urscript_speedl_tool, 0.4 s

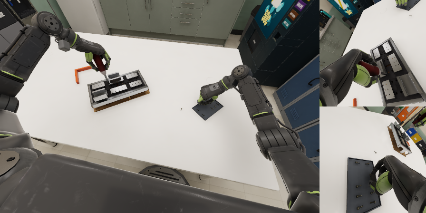R 241 543 385, -5 100 0, -99 -5 -9, 0, tips 18 41 106, 19 54 107, 7 45 63, -10 43 56, -22 42 51. L -279 377 485, -4 100 -1, -84 -4 -53, 26, tips 15 -23 124, 23 -64 125, 6 -65 124, -10 -43 56, -22 -42 51. Base. Head 12 56. Camera 556, 0 83 56, 100 0 0

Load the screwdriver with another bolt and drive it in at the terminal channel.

speedl(in_tool([0.000, 0.017, -0.024, -0.14, 0.06, 0.11]), a=5) # right
rq_move(255) # right
set_thumb([0.000, 0.000, 0.000]) # right
set_index([0.000, 0.000, 0.000]) # right
set_middle([0.000, 0.000, 0.000]) # right
set_ring([0.000, 0.000, 0.000]) # right
set_little([0.000, 0.000, 0.000]) # right
speedl(in_tool([0.001, -0.002, -0.005, 0.00, 0.00, 0.00]), a=5) # left
rq_move(225) # left
set_thumb([0.000, 0.000, 0.000]) # left
set_index([0.000, 0.000, 0.000]) # left
set_middle([0.000, 0.000, 0.000]) # left
set_ring([0.000, 0.000, 0.000]) # left
set_little([0.000, 0.000, 0.000]) # left
set_base([0.000, 0.000, 0.000])
set_head([0.00, 0.00])
